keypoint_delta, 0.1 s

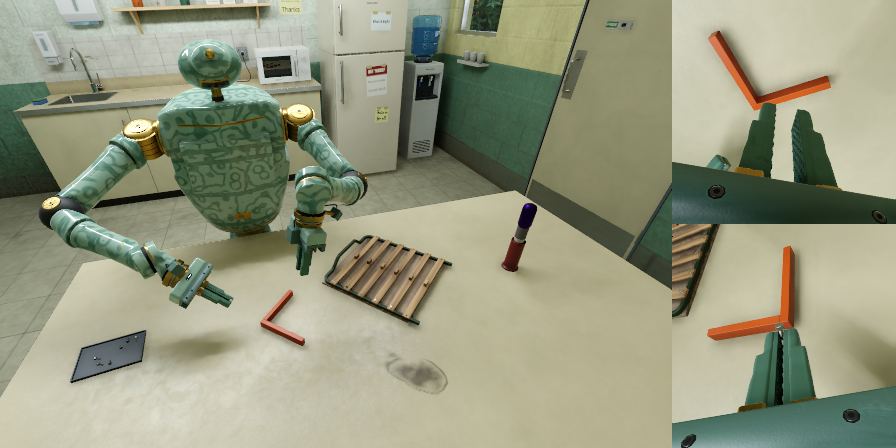R -294 599 566, 82 55 -14, -31 22 -92, 2. L -100 524 599, -18 97 -17, 47 -6 -88, 15. Base. Camera 692, -2 55 83, 100 3 0

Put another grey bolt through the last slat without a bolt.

R537509503520461527527458515 L457489488488504521506502528 B500500500
